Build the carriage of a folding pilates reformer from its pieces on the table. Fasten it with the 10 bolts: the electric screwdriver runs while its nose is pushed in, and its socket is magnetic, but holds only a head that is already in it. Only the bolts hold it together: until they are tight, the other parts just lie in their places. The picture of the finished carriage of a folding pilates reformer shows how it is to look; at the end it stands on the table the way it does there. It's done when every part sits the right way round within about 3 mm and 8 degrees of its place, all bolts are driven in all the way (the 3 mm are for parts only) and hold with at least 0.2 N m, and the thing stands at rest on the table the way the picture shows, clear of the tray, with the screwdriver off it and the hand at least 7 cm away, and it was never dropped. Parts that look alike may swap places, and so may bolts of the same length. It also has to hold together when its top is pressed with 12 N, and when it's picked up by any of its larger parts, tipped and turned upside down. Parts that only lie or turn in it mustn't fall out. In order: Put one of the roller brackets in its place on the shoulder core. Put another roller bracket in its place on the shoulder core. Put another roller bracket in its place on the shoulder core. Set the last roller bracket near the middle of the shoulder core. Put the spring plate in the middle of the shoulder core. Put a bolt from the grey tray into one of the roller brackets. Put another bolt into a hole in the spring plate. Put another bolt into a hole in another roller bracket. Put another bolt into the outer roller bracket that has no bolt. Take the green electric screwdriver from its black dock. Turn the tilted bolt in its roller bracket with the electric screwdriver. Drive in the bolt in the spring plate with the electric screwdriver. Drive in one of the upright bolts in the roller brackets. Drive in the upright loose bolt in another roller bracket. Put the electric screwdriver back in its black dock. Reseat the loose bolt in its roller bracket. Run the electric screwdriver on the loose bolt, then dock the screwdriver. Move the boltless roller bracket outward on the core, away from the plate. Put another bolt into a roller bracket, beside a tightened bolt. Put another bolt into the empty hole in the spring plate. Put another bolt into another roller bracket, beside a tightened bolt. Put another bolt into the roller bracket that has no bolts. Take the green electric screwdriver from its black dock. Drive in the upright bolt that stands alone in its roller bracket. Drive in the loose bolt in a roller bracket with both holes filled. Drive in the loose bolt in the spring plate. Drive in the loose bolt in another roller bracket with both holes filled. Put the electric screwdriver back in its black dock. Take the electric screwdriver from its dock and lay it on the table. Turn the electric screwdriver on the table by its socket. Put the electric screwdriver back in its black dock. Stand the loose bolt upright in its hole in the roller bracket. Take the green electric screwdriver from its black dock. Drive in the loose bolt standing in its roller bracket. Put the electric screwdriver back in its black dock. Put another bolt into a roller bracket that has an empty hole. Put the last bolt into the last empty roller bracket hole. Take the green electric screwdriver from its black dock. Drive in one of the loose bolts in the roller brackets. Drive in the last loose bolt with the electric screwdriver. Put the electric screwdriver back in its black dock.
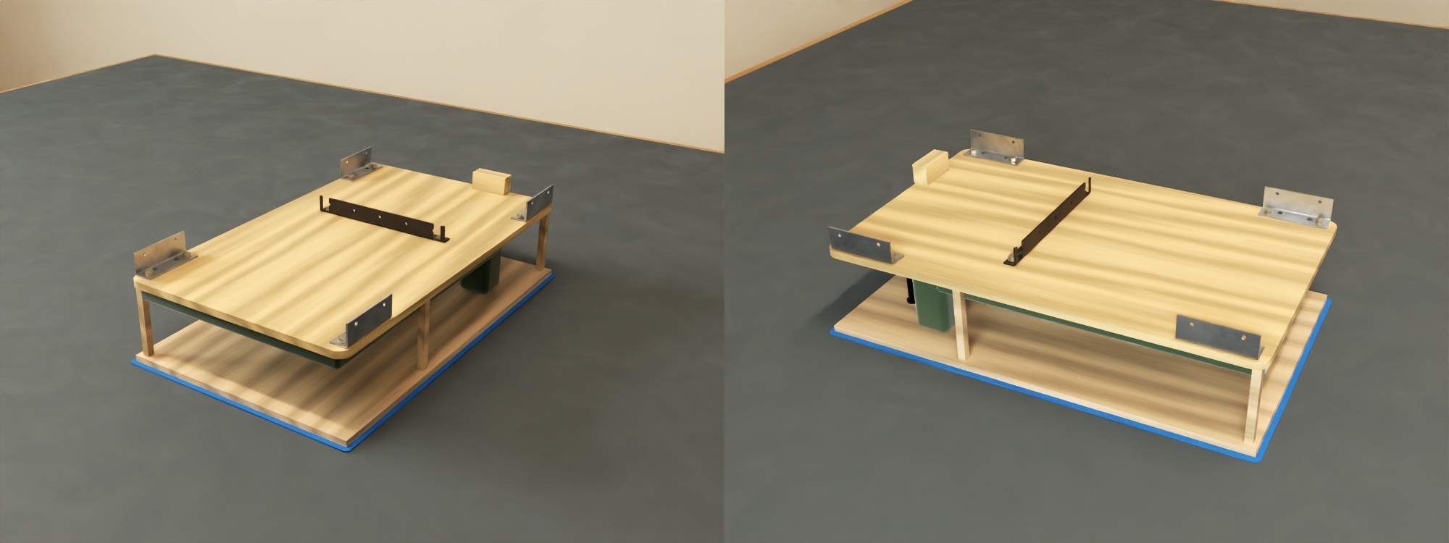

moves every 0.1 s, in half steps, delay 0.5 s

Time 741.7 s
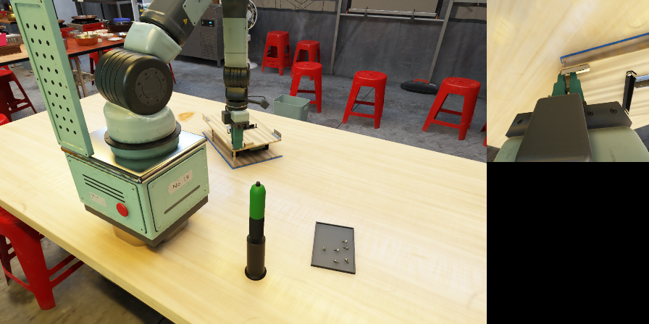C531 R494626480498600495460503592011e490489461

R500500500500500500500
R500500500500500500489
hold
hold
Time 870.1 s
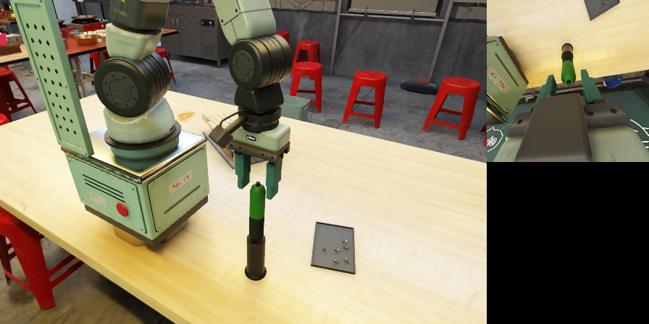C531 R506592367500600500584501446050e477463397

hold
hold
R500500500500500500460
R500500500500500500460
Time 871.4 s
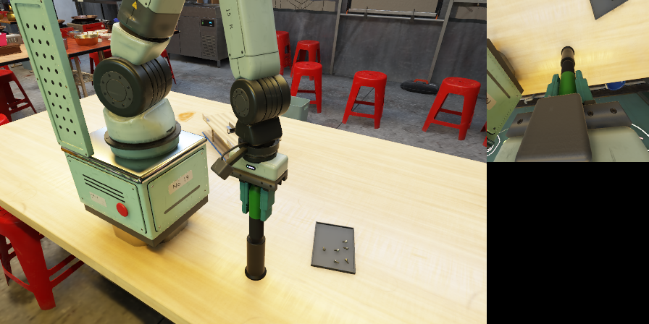C531 R506602367499600500584501446030e486468391

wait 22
R502496499
R502490499
R503478500
R503466500
R503444500
R502428499
R501420502
R505418506500498500500
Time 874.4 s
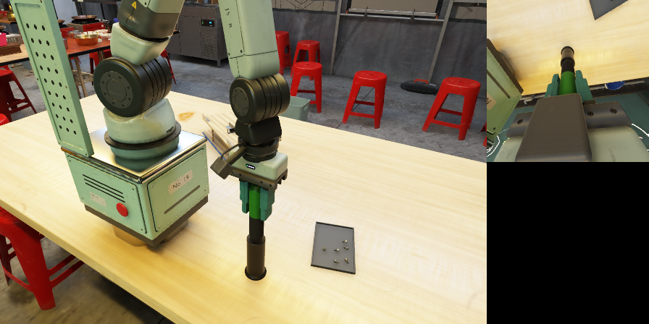C531 R506601367500600500584500446030e484467392

R514432517500494500500
R525444531500490500500
R535462552502484499500
R537478566503482497500
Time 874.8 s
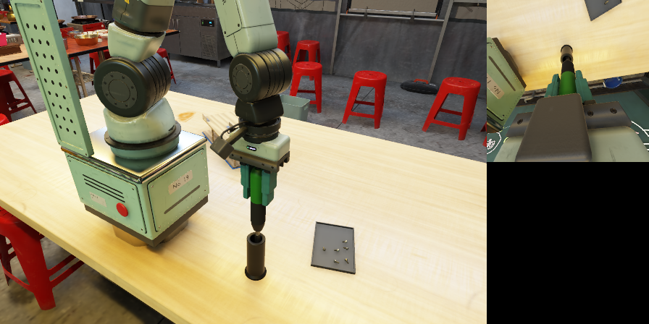C531 R506589367500600500584500446030e471461399

R540490579502480499500
R540496585500478500500
R536500590500476500500
R531500593501476502500
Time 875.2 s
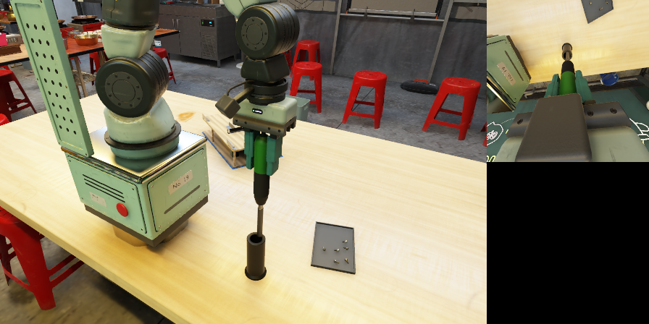C531 R510575372500600499587500450030e461458403

R523500594501478502500
R518500596500478500500
R513500597502476499500
R509500598502476499500
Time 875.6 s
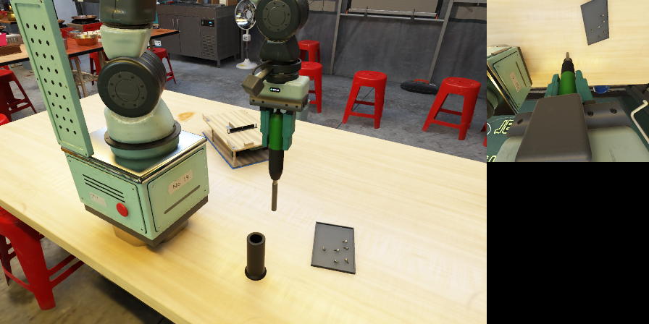C531 R518574389500600499593500464030e462458406

R502502599502476499500
R495504600500478500500
R486502600500478500500
R479500598501476502500
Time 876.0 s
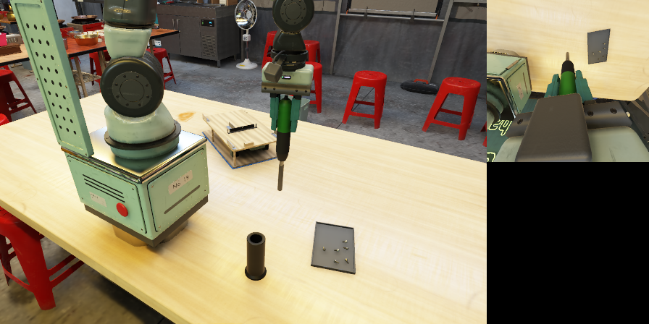C531 R522574409500600499598500480030e464459410

R474498595501476502500
R467498596500478500500
R458502595502478499500
R454504590502478499500
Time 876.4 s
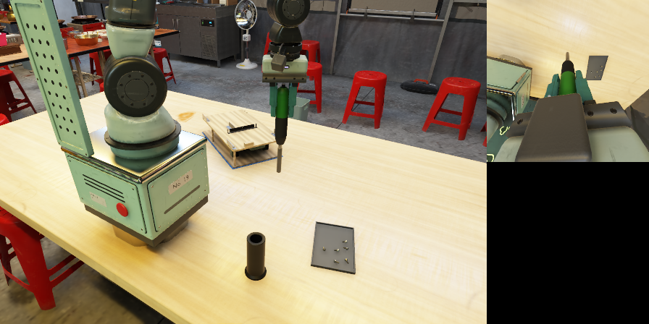C531 R522575430500600500600500496030e465459415

R446504587500476500500
R443500584500476500500
R441502578501478502500
R440504574501478502500
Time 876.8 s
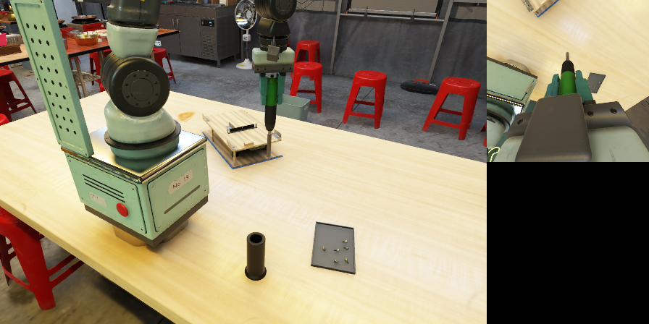C531 R516575449500600499599500513030e465460420

R445506559500482500500
R453506546500486500500
R468510530501492502500
R482512519501496502500
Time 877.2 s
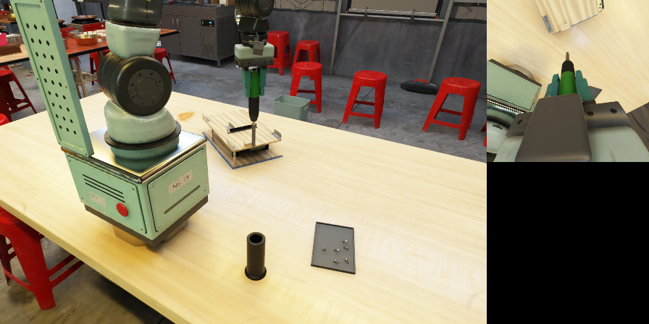C531 R504576468500600500595500530030e464461426

R491510508500498500500
R496508501
hold
hold
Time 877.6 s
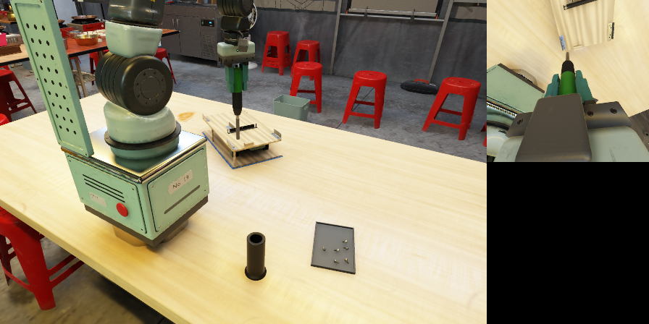C531 R493578479500600500591500541030e463461430

hold
hold
hold
hold
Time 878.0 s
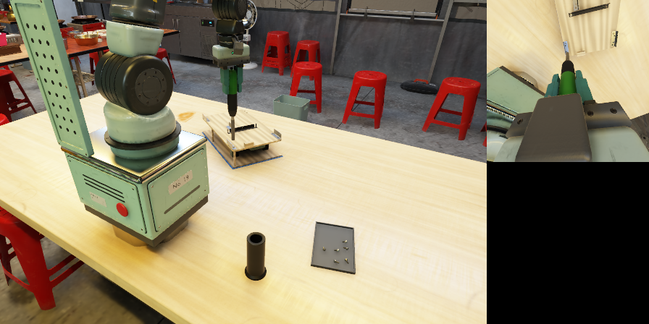C531 R492580480500600500591500542030e464462431

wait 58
R500498503499500498500
R498500507497500497500
R494504511493500495500
R491508514491500492500
R489510512489500491500
R491512508492500491500
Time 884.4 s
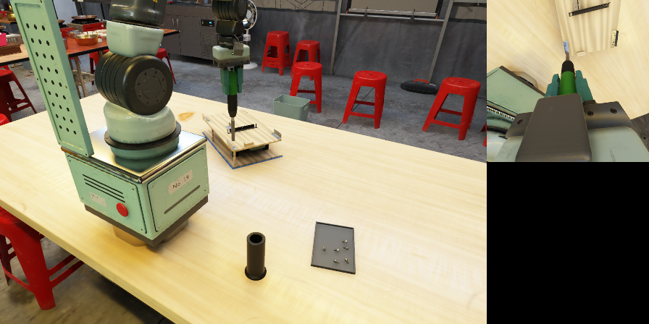C531 R492580480500600499591500542030e464462432

R493510504495500494500
R496510501
R497506500
R499504498
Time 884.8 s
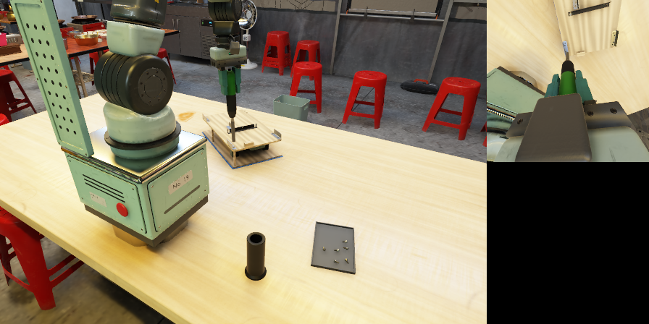C531 R490582483505600493591498542030e464463436

hold
R499500498
hold
hold
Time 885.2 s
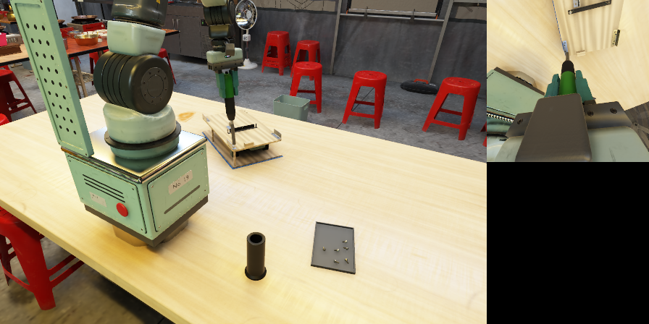C531 R489584483508599491591497542030e463464439

hold
hold
hold
hold
hold
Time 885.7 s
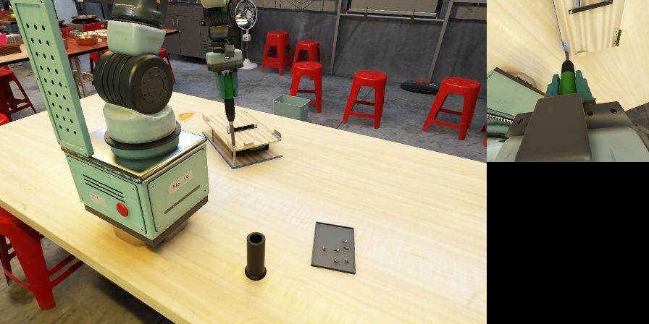C531 R489584483508599491591497542030e464464439

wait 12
R499502498
R500508497
R500512497
R502516499
R502524496
R502524496
R499524496500500503500
R499522498
R500514497
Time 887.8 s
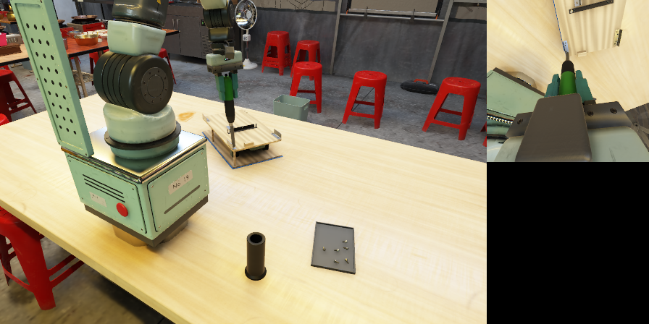C531 R489586483508599491591496542030e464465440

hold
hold
R503516497
hold
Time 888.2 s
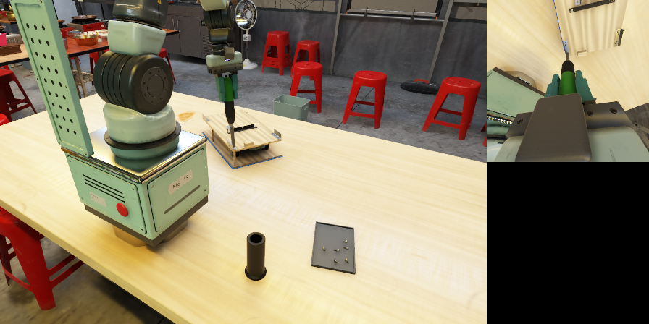C531 R489587483508599490590497543030e464465441

hold
R500516497
hold
hold
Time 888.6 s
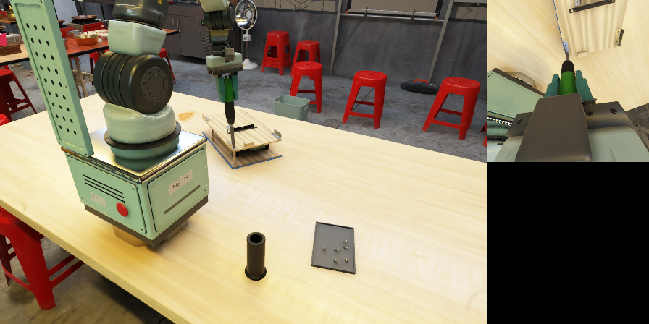C531 R489587483508599490591497542030e464465441

hold
hold
hold
hold
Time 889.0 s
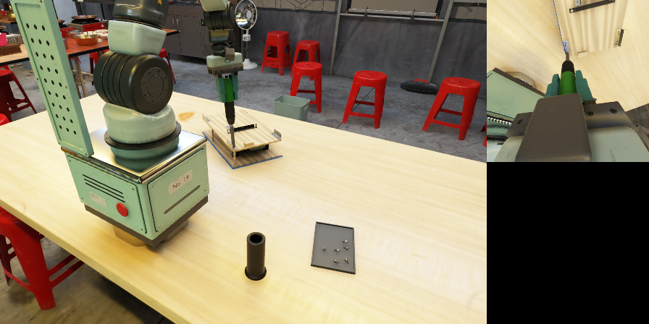C531 R489587483508599490591497542030e464465441

hold
hold
hold
hold
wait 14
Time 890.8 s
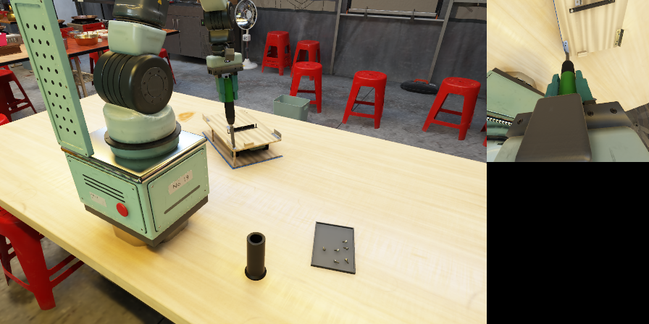C531 R489587483508599490591497542030e464465441

hold
hold
hold
hold
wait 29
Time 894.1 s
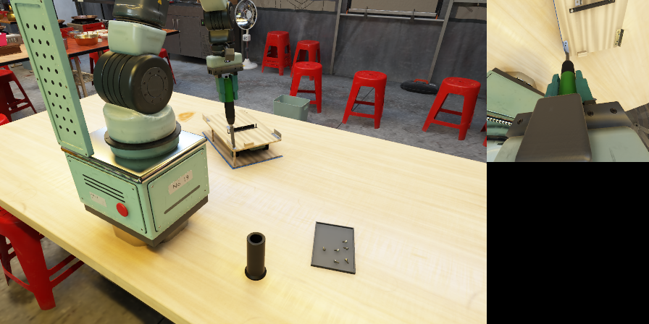C531 R489587483508599490591497542030e464465441

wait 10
R500510497
R502502499
R500494500
R500494500
R500498500
hold
hold
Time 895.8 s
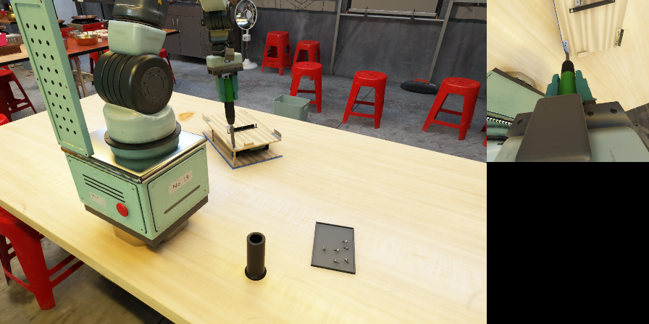C531 R489587482508599491591497542030e464465440

hold
hold
hold
hold
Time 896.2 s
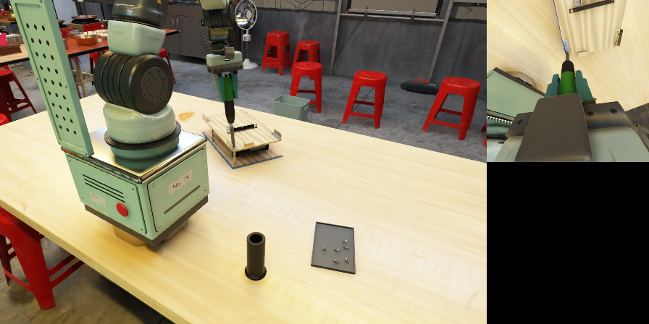C531 R489586483508599491591497542030e464465440

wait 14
R500500500
R501504502
R501508502
R501514502
R502514499
hold
hold
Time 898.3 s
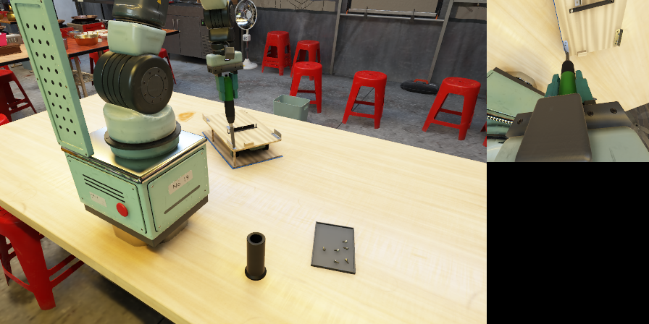C531 R489586483508599490591497542030e464465440

R500508500
hold
hold
hold
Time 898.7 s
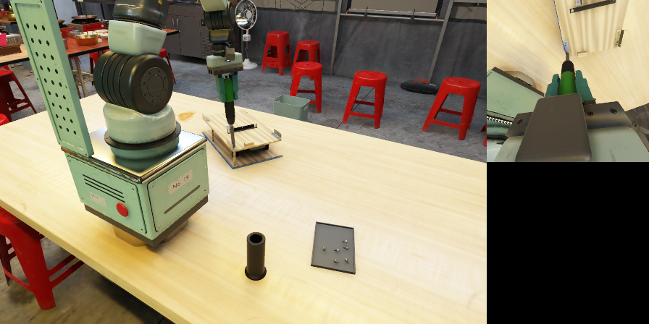C531 R489587483508599490590497543030e465465441

hold
hold
hold
hold
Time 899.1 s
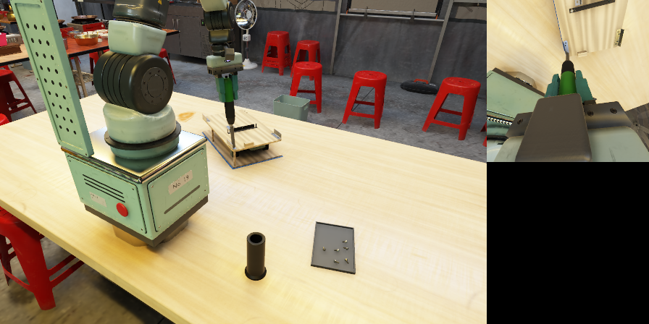C531 R489587483508599490591497542030e464465441

hold
hold
hold
hold
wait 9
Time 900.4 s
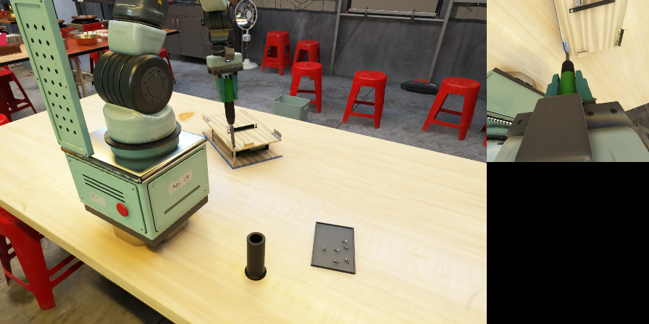C531 R489587483508599490591497542030e464465441

hold
R500504500
R500498500
R500496500
R500498500
R500498500
hold
R501500502
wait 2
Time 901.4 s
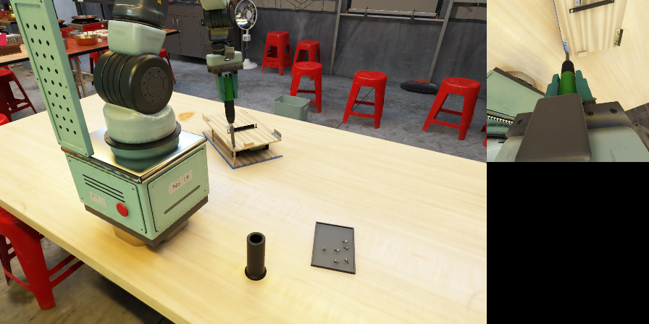C531 R489586483508599490591497542030e464465440

hold
hold
hold
hold
hold
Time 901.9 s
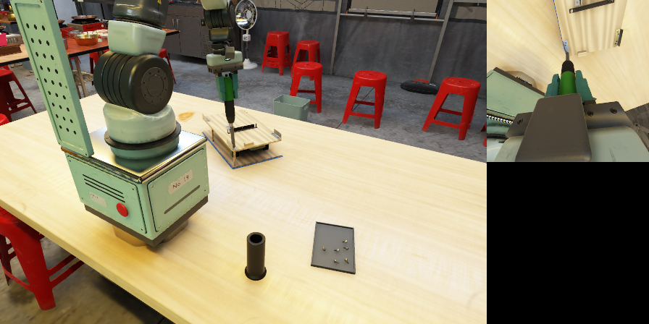C531 R489586483508599490591497542030e464465440

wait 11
R500502500
R500506500
R502512499
R502516499
R502510499
hold
hold
hold
hold
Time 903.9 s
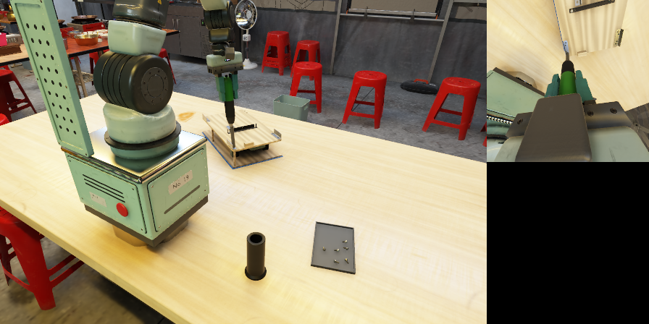C531 R489587483508599490590497543030e465465441

hold
hold
hold
hold
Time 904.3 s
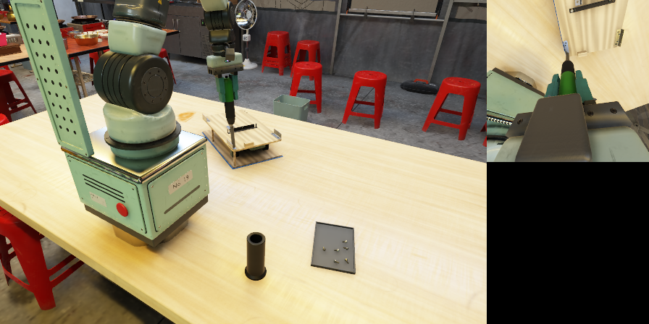C531 R489587483508599490591497542030e465465441

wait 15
R500506500
R500500500
R500494500
R500496500
hold
R500500500
hold
R500498500
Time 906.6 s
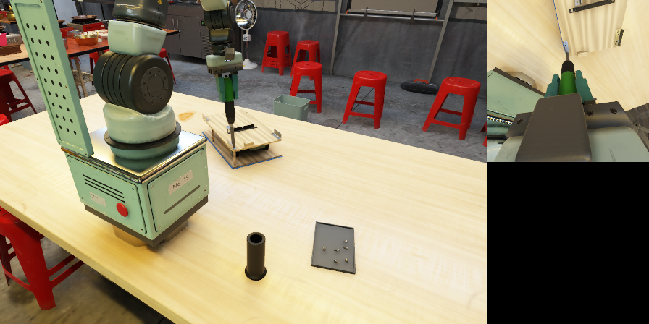C531 R489586483508599490591497542030e464465440

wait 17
R501502502
R501506502
R502514499
R502516499
hold
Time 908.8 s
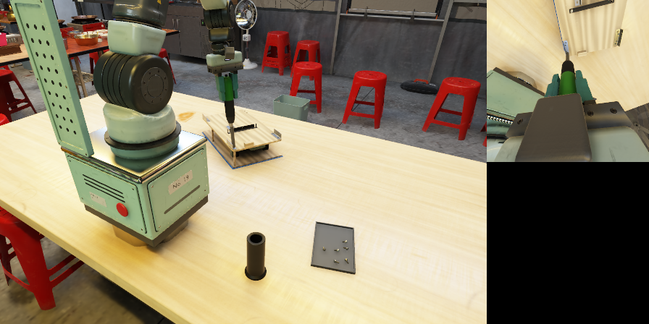C531 R489586483508599491591497542030e464465440

R502510499
hold
R502508499
hold
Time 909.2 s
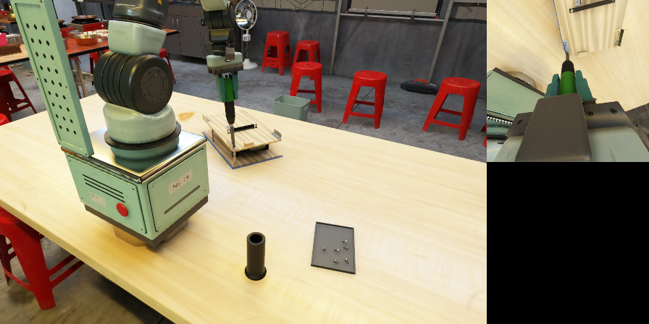C531 R489587483508599490590497543030e465465441

hold
hold
hold
hold
hold
